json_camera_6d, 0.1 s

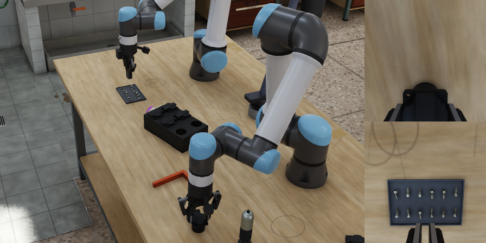R -237 -217 2262, -3 84 54, 41 50 -76, 8. L 52 297 1599, -2 83 55, -96 14 -24, 49. Camera 1946, 2 -83 -55
{"right": {"position": [-0.237, -0.217, 2.262], "rotation": [0.910, -0.199, 0.363, 0.413, 0.504, -0.759], "gripper": 0.008}, "left": {"position": [0.052, 0.297, 1.599], "rotation": [0.274, 0.536, -0.798, -0.961, 0.135, -0.239], "gripper": 0.049}}

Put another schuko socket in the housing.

{"right": {"position": [-0.237, -0.217, 2.262], "rotation": [0.910, -0.199, 0.363, 0.413, 0.504, -0.759], "gripper": 0.009}, "left": {"position": [0.052, 0.292, 1.595], "rotation": [0.274, 0.536, -0.798, -0.961, 0.134, -0.240], "gripper": 0.035}}
